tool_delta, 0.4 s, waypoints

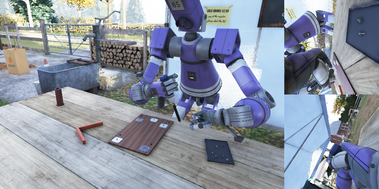R 157 215 763, 92 -40 1, -2 -8 -100, 0, tips 35 65 101, 20 38 68, 6 37 67, -9 34 61. L 199 419 732, -87 46 15, -22 -9 -97, 0, tips 18 -37 107, 19 -57 108, 7 -44 71, -10 -40 64. Base. Camera 498, 0 35 94, 100 0 0

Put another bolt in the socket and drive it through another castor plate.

R506433437489477501500t499502499i501506490m500507491r499510493 L507503487486516489505t500505499i499496500m499500503r500500502 B500500500
